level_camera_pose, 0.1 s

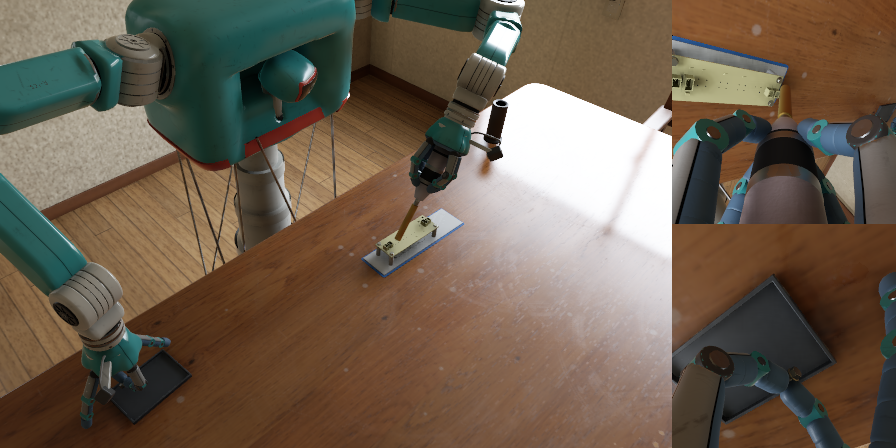R -329 788 486, 0 100 0, -85 0 52, 0, tips 0 -6 111, 79 0 120, 0 7 111, -87 0 116. L 173 653 829, -42 82 -39, 35 -25 -90, 26, tips 0 21 121, 20 0 122, 0 -19 122, -19 0 122. Base. Camera 816, 0 67 74, 100 -1 0
R418697371500600500415500552000t500500500i500500500m500500500r500500500 L543663457458582461535475410026t500500500i500500500m500500500r500500500 B500500500

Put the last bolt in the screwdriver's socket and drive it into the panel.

R420692373502600502420500560001t500503498m500496497 L542661456458581460535474410011t500475484i458506460m502536470r541508464
